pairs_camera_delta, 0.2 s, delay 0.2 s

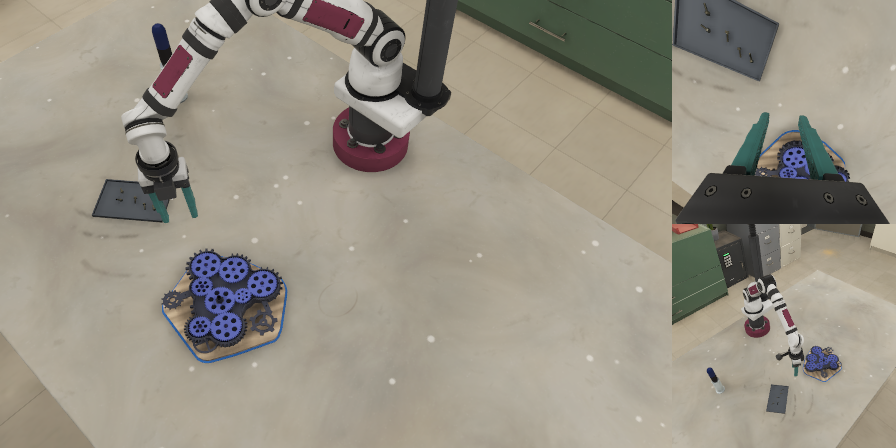R -301 -20 1162, 1 56 83, 98 -18 10, 43. Camera 1024, 0 -57 -82

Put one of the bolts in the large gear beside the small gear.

position x=-71 y=-30 z=+56 rotation rx=-0.6 ry=-1.3 rz=-1.1 grip=-8
